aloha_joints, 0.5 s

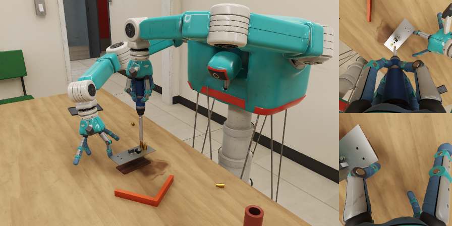R joints 70 28 -68 56 88 -76 108, 555 -127 798, -8 21 -97, 34 -91 -23, 85, tips 0 -49 123, 96 0 109, 0 49 124, -96 0 109. L joints 106 16 -83 77 -76 82 81, 425 -64 984, 2 -1 -100, 100 0 2, 20, tips 0 15 121, 18 0 121, 0 -18 121, -16 0 122. Torso joints 423. Base. Camera 912 726 1315, -56 -73 -38, -79 61 1
[1.843, 0.281, -1.451, 1.343, -1.324, 1.427, 1.410, 0.16, 0.000, 0.015, 0.121, 0.018, 0.000, 0.121, 0.000, -0.018, 0.121, -0.016, 0.000, 0.122, 1.224, 0.484, -1.194, 0.982, 1.543, -1.329, 1.880, 0.67, 0.000, -0.049, 0.123, 0.096, 0.000, 0.109, 0.000, 0.049, 0.124, -0.096, 0.000, 0.109, 0.423, 0.000, 0.000, 0.000]

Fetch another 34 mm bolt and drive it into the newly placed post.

[1.819, 0.272, -1.469, 1.344, -1.339, 1.407, 1.408, 0.04, 0.000, -0.013, 0.101, -0.021, 0.004, 0.089, 0.000, 0.020, 0.090, 0.022, 0.000, 0.088, 1.226, 0.480, -1.193, 0.970, 1.546, -1.331, 1.873, 0.68, 0.000, -0.049, 0.123, 0.096, 0.000, 0.109, 0.000, 0.049, 0.124, -0.096, 0.000, 0.108, 0.422, 0.000, 0.000, 0.000]
